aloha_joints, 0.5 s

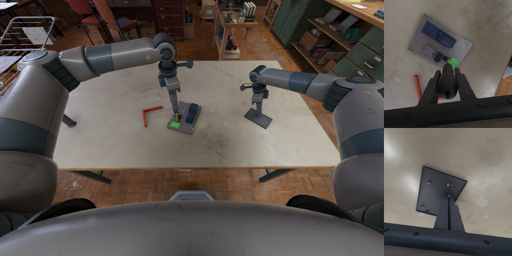R joints 79 39 -101 71 -104 92 -25, 648 -434 19, -21 -35 -91, 87 -50 0, 2. L joints 86 27 -86 104 -94 93 7, 584 85 177, 1 0 -100, -94 -35 -1, 34. Torso joints 694. Base. Head -1 56. Camera 127 -2 646, 55 0 -84, -1 -100 0
[1.499, 0.469, -1.501, 1.807, -1.635, 1.622, 0.121, 0.27, 1.371, 0.688, -1.756, 1.241, -1.810, 1.606, -0.442, 0.02, 0.694, 0.000, 0.000, 0.000, -0.009, 0.986]

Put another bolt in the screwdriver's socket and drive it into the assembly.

[1.497, 0.468, -1.501, 1.804, -1.636, 1.621, 0.118, 0.19, 1.370, 0.688, -1.756, 1.240, -1.810, 1.605, -0.442, 0.04, 0.694, 0.000, 0.000, 0.000, -0.011, 0.986]
